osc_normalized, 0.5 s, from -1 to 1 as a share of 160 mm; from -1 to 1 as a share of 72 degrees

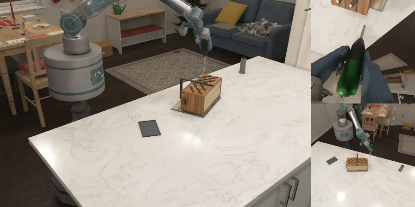R 723 321 1054, 10 52 -85, -98 19 0, 36. Base. Camera 1124 -1556 1674, -31 83 -47, 94 35 -1

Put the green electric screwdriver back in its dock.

[-0.006, 0.015, -0.122, 0.002, 0.002, -0.009, 1.00, 0.000, 0.000, 0.000]
